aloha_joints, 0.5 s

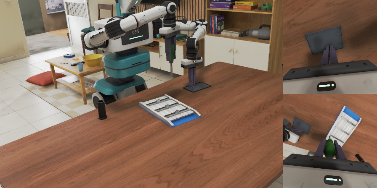R joints 108 10 -83 85 -73 101 -114, 422 10 258, 1 0 -100, 21 -98 0, 35. L joints 76 63 -90 126 77 -83 -129, 352 252 17, 0 0 -100, -22 -98 0, 4. Torso joints 288. Base. Camera 1553 -1097 722, -73 57 -39, 64 77 -7
[1.327, 1.107, -1.577, 2.205, 1.350, -1.457, -2.253, 0.03, 1.890, 0.167, -1.445, 1.485, -1.274, 1.767, -1.985, 0.27, 0.288, 0.000, 0.000, 0.000]

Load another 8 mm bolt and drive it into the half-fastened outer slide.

[1.320, 1.109, -1.581, 2.201, 1.342, -1.449, -2.257, 0.01, 1.892, 0.166, -1.445, 1.483, -1.273, 1.769, -1.985, 0.00, 0.288, 0.000, 0.000, 0.000]
